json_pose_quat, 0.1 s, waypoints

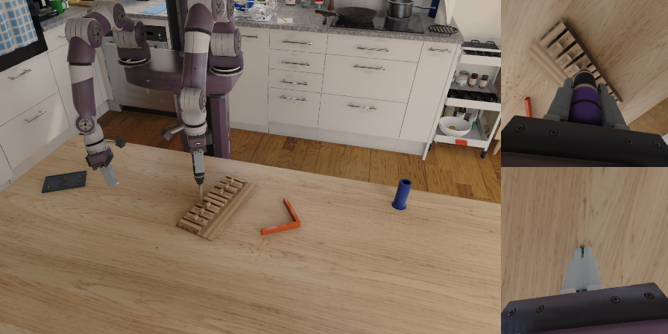R 487 -107 63, 12 27 -95, 92 32 21, 2. L 476 213 180, 1 0 -100, -89 -45 0, 36. Base. Camera 1396 602 876, -79 -19 -58, -23 97 0
{"right": {"position": [0.487, -0.107, 0.063], "rotation": [0.028, -0.563, -0.813, -0.148], "gripper": 0.002}, "left": {"position": [0.476, 0.213, 0.180], "rotation": [0.000, -0.851, 0.525, -0.004], "gripper": 0.036}, "base": [0.000, 0.000, 0.000]}

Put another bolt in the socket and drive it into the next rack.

{"right": {"position": [0.503, -0.055, 0.066], "rotation": [0.058, -0.610, -0.766, -0.195], "gripper": 0.000}, "left": {"position": [0.475, 0.213, 0.177], "rotation": [0.001, -0.851, 0.525, -0.006], "gripper": 0.026}}
